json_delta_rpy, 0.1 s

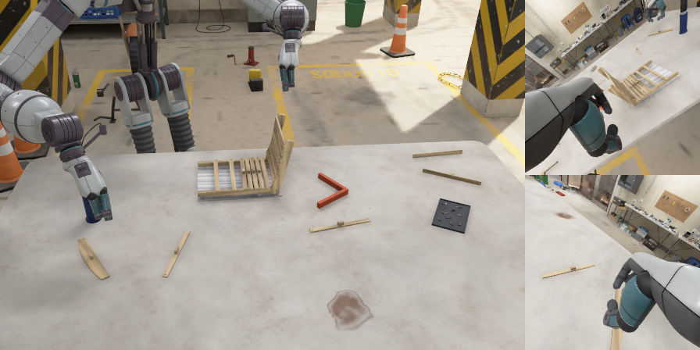R 616 -520 123, 6 13 -99, 97 -23 3, 15, tips 24 33 133, 26 83 135, 9 54 93. L 481 253 235, 0 0 -100, -77 64 0, 15, tips 24 -33 133, 26 -82 135, 9 -55 93. Base. Camera 1740 -897 966, -65 54 -54, 64 77 0

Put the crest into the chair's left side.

{"right": {"position": {"x": 1.4, "y": -16.7, "z": -16.1}, "rotation": {"roll": -0.2, "pitch": 0.1, "yaw": 1.0}}}
